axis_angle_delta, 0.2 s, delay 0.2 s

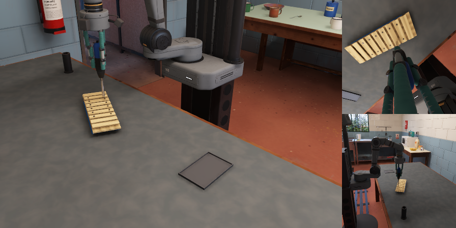R 459 -86 182, -1 1 -100, -15 -99 -1, 34. Base. Camera 1081 915 612, -62 -61 -49, -71 71 1

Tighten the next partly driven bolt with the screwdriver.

position: -0.3 0.4 -0.3; rotation: 0.06 -0.12 -0.99 3.5; gripper: 2.0
